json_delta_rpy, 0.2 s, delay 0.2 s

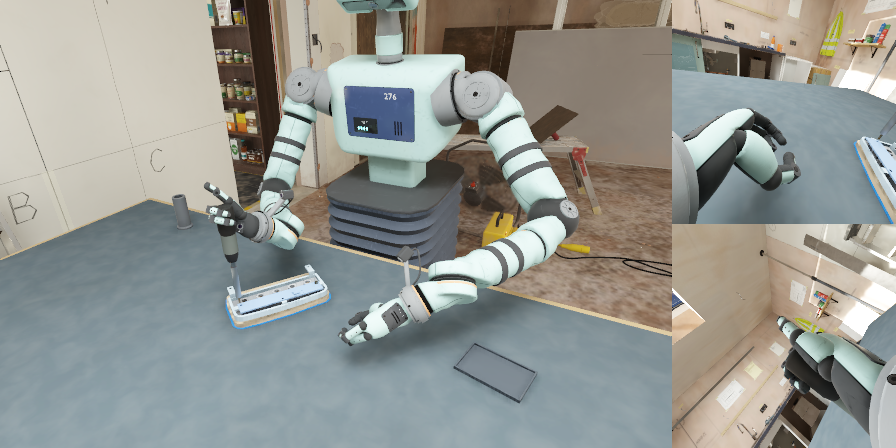R 599 -67 256, 76 50 42, 45 -87 22, 0, tips 60 77 66, 18 31 72, 4 22 60. L 552 156 64, 1 -83 -55, -100 -1 -1, 6, tips 15 -26 90, 15 -53 92, 6 -37 62. Base. Camera 1032 457 549, -75 -49 -44, -52 85 -4

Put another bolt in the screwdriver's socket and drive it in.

{"right": {"position": {"x": -0.9, "y": 0.2, "z": -3.9}}}
